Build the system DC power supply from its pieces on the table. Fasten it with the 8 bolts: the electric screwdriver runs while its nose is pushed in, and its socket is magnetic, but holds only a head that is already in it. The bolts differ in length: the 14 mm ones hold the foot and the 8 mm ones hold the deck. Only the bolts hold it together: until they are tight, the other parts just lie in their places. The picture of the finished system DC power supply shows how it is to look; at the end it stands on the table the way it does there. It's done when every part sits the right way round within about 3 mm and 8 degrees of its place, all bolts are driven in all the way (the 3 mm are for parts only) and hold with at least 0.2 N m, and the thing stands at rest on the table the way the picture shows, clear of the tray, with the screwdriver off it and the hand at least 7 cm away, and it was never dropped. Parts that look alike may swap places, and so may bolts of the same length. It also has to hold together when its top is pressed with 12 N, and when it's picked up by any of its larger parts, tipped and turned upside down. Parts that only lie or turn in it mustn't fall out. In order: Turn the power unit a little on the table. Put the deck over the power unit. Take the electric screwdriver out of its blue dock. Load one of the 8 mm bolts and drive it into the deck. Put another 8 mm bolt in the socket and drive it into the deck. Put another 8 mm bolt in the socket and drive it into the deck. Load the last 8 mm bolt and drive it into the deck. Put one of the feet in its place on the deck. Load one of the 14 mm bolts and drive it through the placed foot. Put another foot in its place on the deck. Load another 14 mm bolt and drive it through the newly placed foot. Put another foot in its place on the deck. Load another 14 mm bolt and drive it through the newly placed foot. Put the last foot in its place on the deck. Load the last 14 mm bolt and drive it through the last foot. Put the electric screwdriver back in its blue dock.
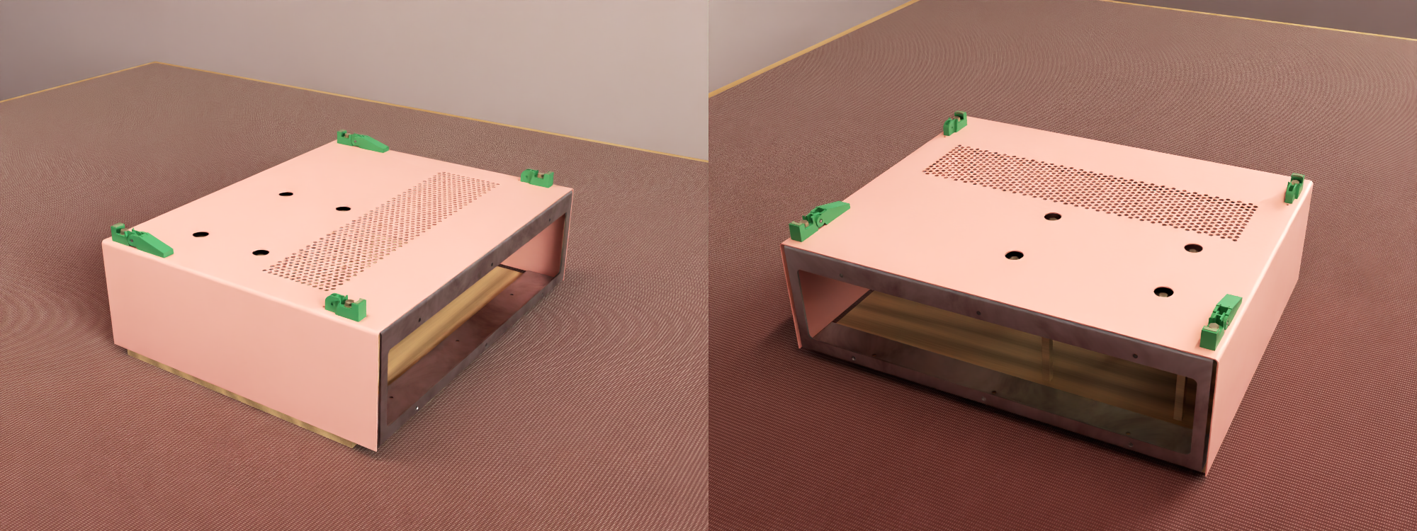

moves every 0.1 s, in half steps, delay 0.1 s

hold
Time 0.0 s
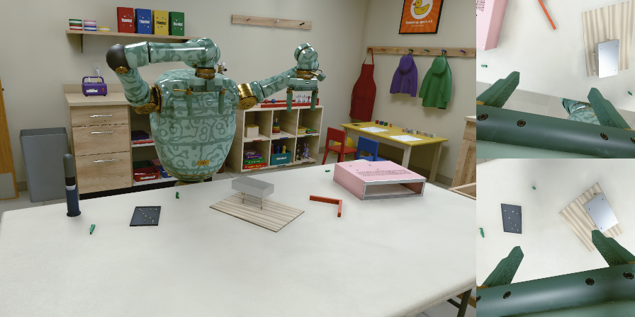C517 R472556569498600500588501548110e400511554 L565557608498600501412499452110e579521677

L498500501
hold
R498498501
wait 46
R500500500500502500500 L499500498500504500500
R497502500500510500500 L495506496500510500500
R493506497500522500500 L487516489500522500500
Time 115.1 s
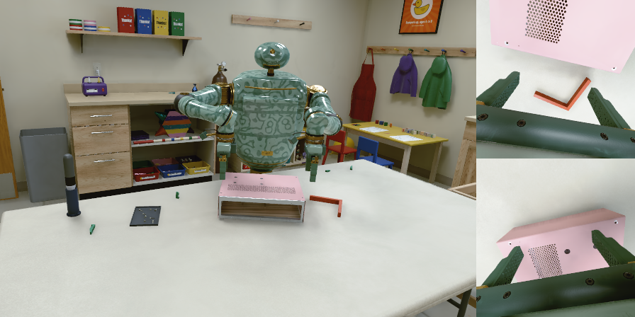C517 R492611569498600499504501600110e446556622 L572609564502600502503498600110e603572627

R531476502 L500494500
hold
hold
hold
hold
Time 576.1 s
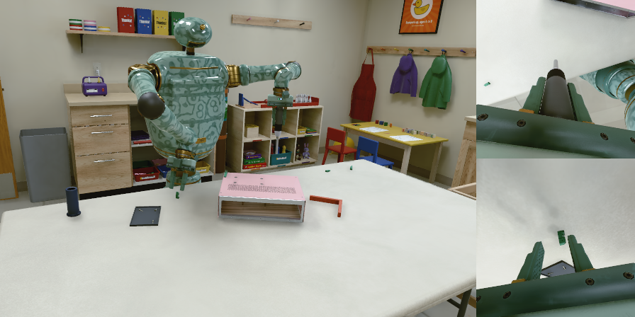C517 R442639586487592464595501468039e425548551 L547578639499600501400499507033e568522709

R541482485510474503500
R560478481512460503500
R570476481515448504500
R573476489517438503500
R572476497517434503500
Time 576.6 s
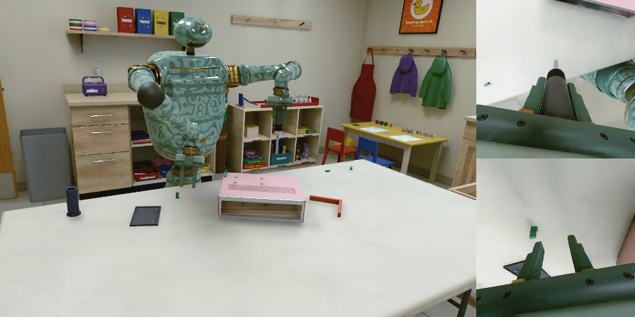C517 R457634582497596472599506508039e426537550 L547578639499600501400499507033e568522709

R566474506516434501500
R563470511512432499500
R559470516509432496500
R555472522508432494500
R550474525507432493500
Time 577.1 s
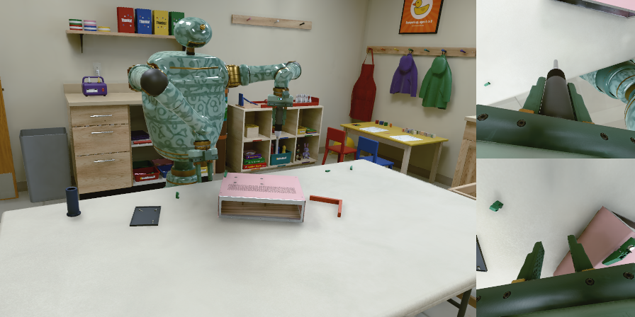C517 R473627586512598484576501566039e429527551 L547578639499600501400499507033e568522709

R547474528504432492500
R544472530502434489500
R541472532501434487500e498490501
R541472532497432485500
R541474532495434484500e502488503
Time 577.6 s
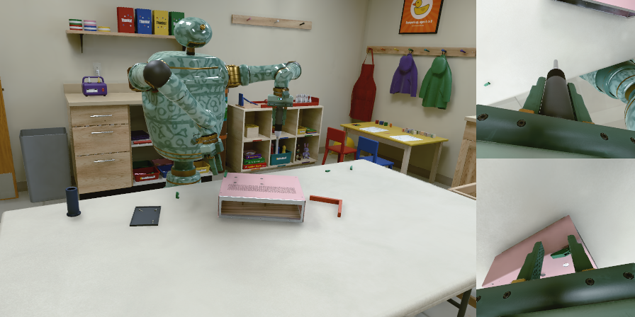C517 R484620593528596498522496597039e431521553 L547578639499600501400499507033e568522709

R538476532495440484500e500496500
R534478527495448484500e496504498
R524484520495460486500
R515488514496474491500
R504496509498488497500
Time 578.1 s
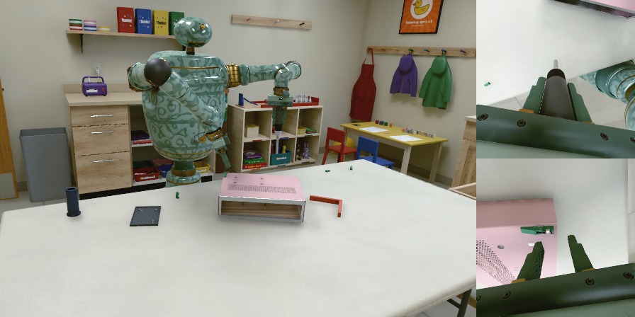C517 R492615600538592507480501598039e431520553 L547578639499600501400499507033e568522709

R501498502499496498500
hold
hold
hold
hold
hold
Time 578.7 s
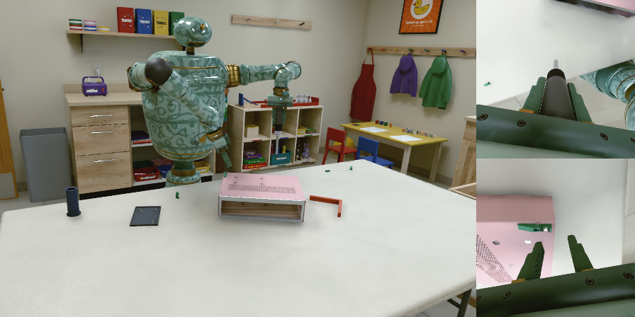C517 R492615600539592508478501598039e431520553 L547578639499600501400499507033e568522709

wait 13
B500500497
B500500488
B500501475
B500502462
B500502450
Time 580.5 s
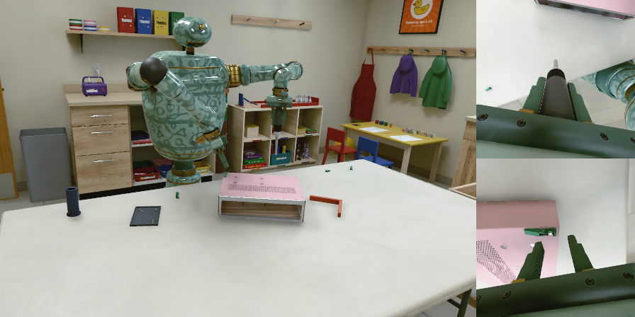C517 R487615596539592505485501599039e424520554 L545578632499600501401499514033e570522700

B500502440
B500503431
B500503426
B500503423
B500503423
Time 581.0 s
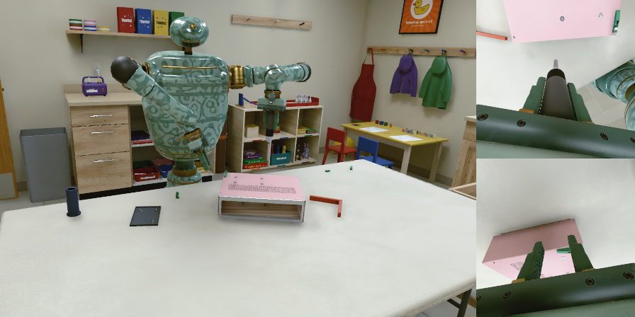C517 R467615586539592495510501599039e395520561 L532578606499600501408499538033e573522666

B500503424
B500503429
B499503437
B499502446
B500501457
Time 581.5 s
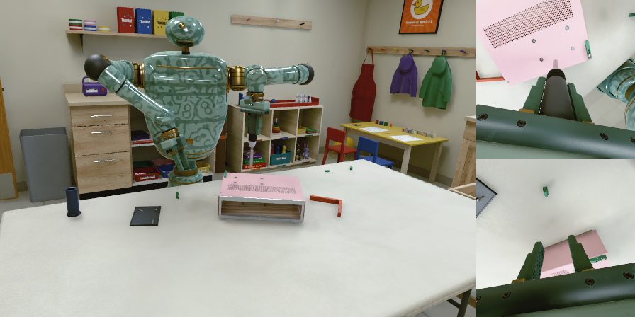C517 R446615582537592486534501594039e370520576 L514578585500600501420499560033e568522633

B500501470
B500501484
hold
L501498502498500501500
hold
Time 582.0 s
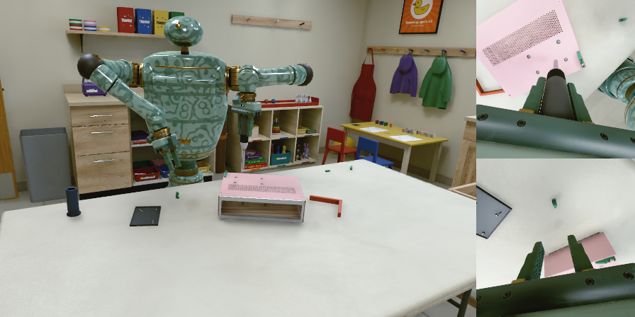C517 R441615582536592483539501592039e364520580 L509578581499600501423499564033e566522626

hold
hold
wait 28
R498502501
R498508501
R500518500
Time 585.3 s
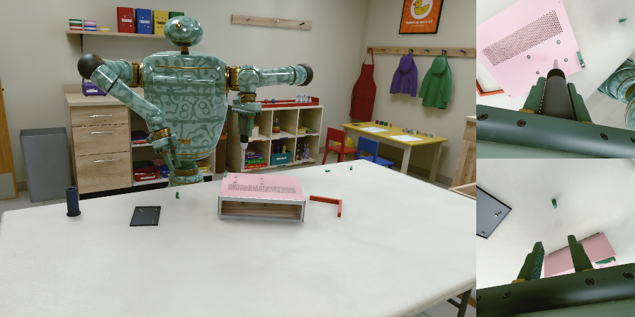C517 R441616582536592483539501592039e365521580 L509578581499600500423499564033e566522626

R501532502
R501544502e495554496
R498554501
R494562499
R497562502e492570503
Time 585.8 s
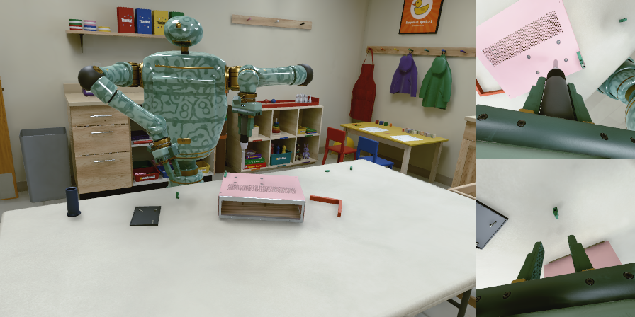C517 R440628582536592484539501592039e365533579 L509578581499600500423499564033e566522626

R498556504500502500500e486574508
R496548501
R494536499
R496524501
R497512500
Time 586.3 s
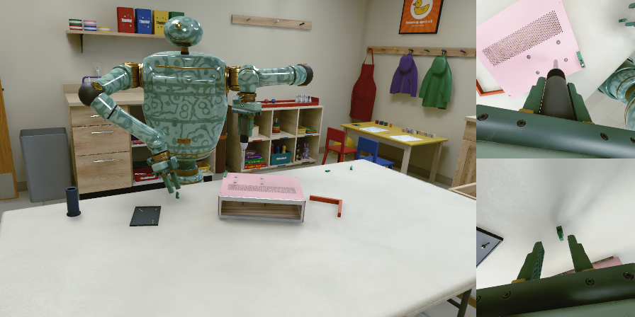C517 R440640582536592484540501592039e363546580 L509578581499600500423499564033e566522626

hold
hold
hold
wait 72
R501498502500502500500
R501494502500504500500
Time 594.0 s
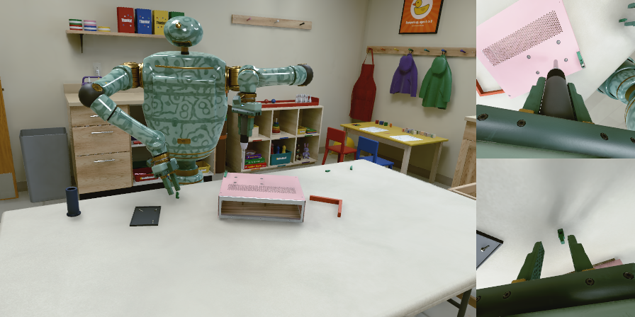C517 R440640581536592483541501591039e363546580 L509578581499600500423499564033e566522626

R501490502501512502500
R502488503505526504500
R505490504507542507500
R506492505509558509500
R509494506509568509500
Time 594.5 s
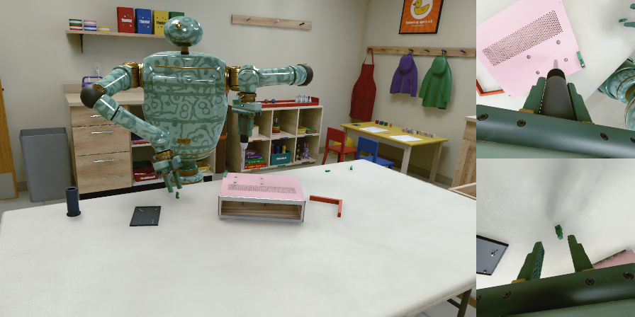C517 R441638582526594479566499575039e366548580 L509578581499600500423499564033e566522626

R509498506506570508500
R506498505503572508500
R506496505499574506500
R506496505495574504500
R508496504492572503500e557510503
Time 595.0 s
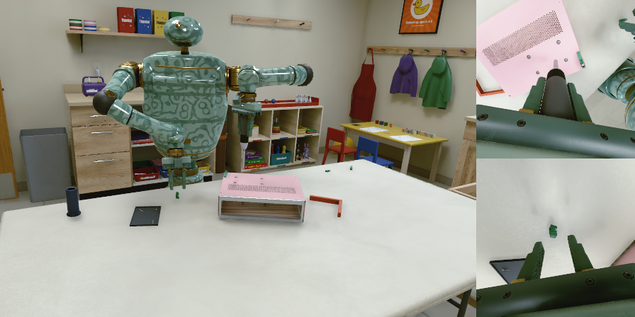C517 R444637583503596471598502518039e378553580 L509578581499600500423499564033e566522626

R508498504490570503500e568490502
R505500504487566502500e571484503
R505504504487554499500e561486505
R502508503490540500500
R501510502493526500500
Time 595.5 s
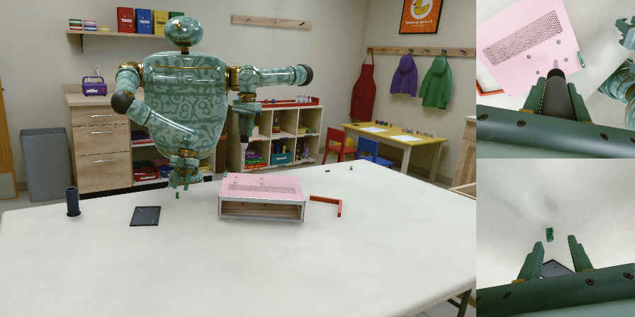C517 R446638583485592465593502464039e394552582 L509578581499600500423499564033e566522626

R500512503497512500500
R500508500
hold
hold
R498500501
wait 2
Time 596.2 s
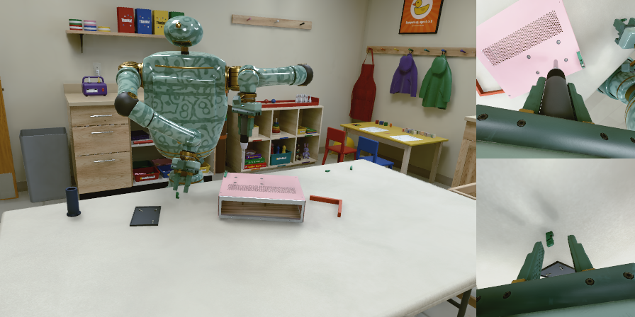C517 R446640583483592465591501459039e395554582 L509578581499600500423499564033e566522626

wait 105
R501494502 L500494503
R498486501500502500500 L500490503
R497478502499504498500 L501482502
R494476502500510497500 L504476499
R487478502505524496500 L513476501
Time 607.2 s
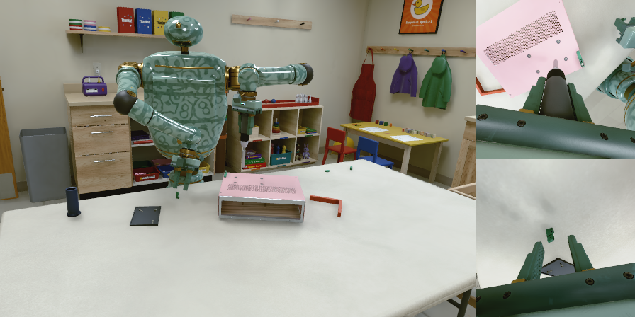C517 R445636583483592465590500456039e394551581 L509575581499600500423499564033e566521627

R479482505508538494500 L528482502
R470490507511550492500 L550490504
R466496507511560492496 L566498506
R462500505511566495500 L581508510
R462502505510568497495 L585512512
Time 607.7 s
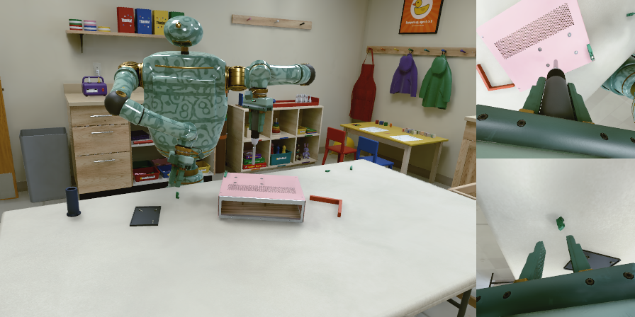C517 R437634583477596484560501420035e384554581 L523574582499600500423499564033e572524637

R464502509510570500500 L575514512502500499500
R465502510508570504496 L559510509
R463502510506568508500 L541506505
R464502509505568511497e471524508 L526500501
R464500509505568514500
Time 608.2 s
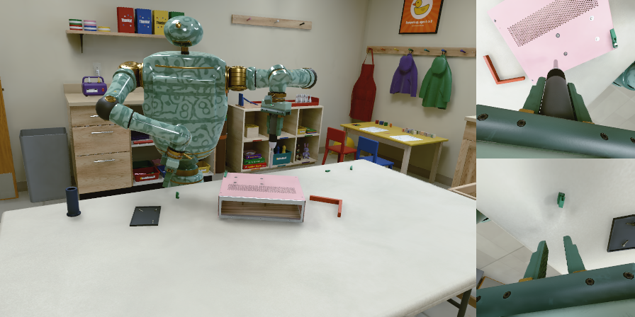C517 R427635585470595508499508400023e375560583 L538577584499600501423499564033e575527647

R464498509505566516500
R465498506502564520500
R466500507502562523500 L500498503
R469500505502554523500
R476500505501544519503
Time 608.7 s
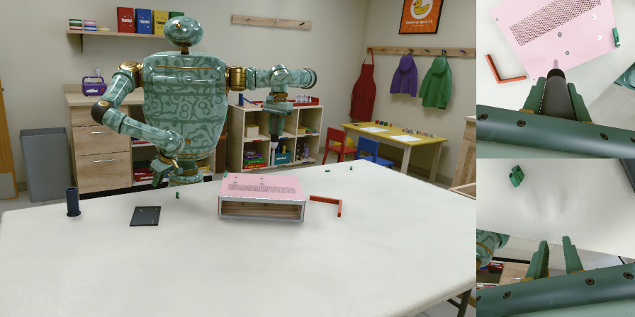C517 R418635586465589530444506418023e371563584 L538577584499600501423499564033e575527647

R484498505501530514500
R490498503500518510496
R496498501
R498500501500502500500
hold
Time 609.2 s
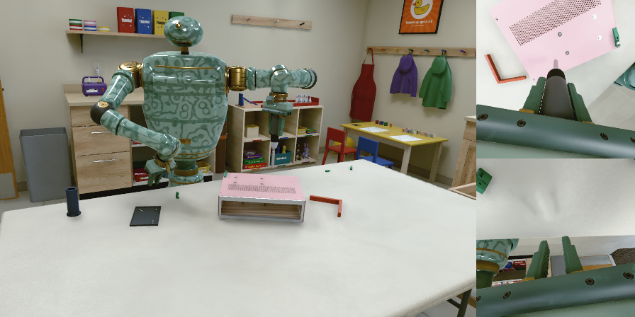C517 R415635587464586536431501428022e370564585 L538577584499600501423499564033e575527647

hold
hold
L500496500
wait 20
B500500502
B500498511
B501495526
